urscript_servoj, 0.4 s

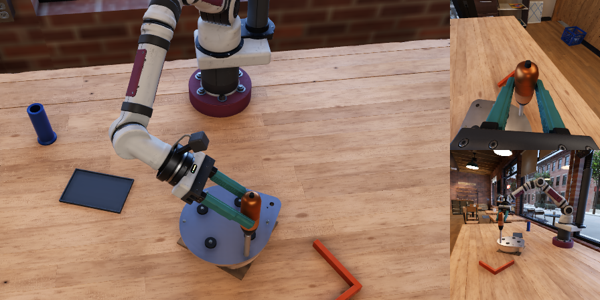R joints 25 44 82 41 86 32, 522 -8 220, 37 79 -49, 91 -42 1, 35. Camera 985 -111 954, -64 8 -77, 12 99 0
servoj([0.4317, 0.7764, 1.4335, 0.7107, 1.4987, 0.5536])
rq_move(143)

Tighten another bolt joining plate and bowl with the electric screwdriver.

servoj([0.4316, 0.7833, 1.4365, 0.7157, 1.4928, 0.5474])
rq_move(174)
